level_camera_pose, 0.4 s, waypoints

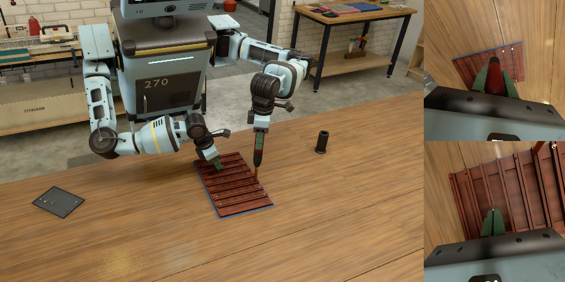R 33 812 1012, 39 91 12, 29 0 -96, 2. L 165 658 945, 0 100 0, -15 0 -99, 30. Base. Camera 1604, 1 57 82, 100 -1 0
R508703503539591512529500404002 L541665486500600500485500401030 B500500500

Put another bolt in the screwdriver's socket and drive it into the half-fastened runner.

R508704503538592512529500404000 L541660486500600500485500401000
